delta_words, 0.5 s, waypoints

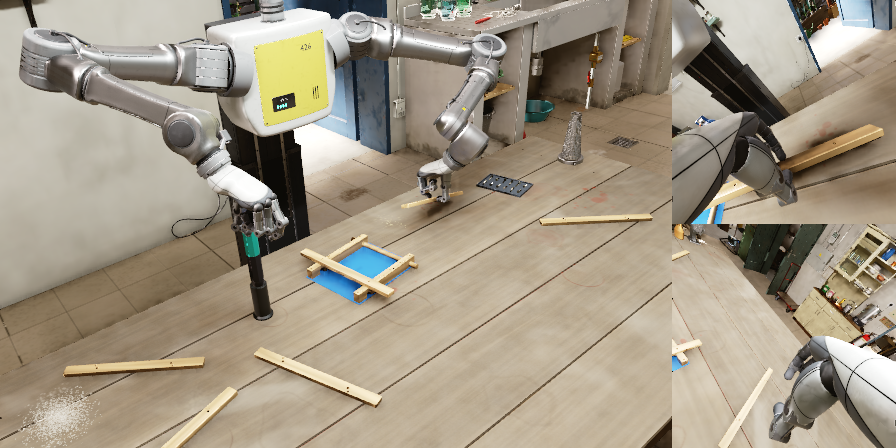R -184 571 961, 0 100 0, 89 0 -46, 22, tips 15 24 122, 17 78 123, 7 47 81, -11 43 71. L 222 810 1510, -2 100 0, 79 2 -61, 7, tips 17 -35 122, 18 -68 124, 7 -48 67, -11 -46 60. Base. Camera 876, -4 50 87, 100 7 0

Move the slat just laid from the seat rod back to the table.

R right 0 tipaway 0 close 1t500500500i499501500m500500500r500500500 L right 4 down 46 away 6 tipaway 0 close 7t500492497i501510495m500500501r500501501 B500501500
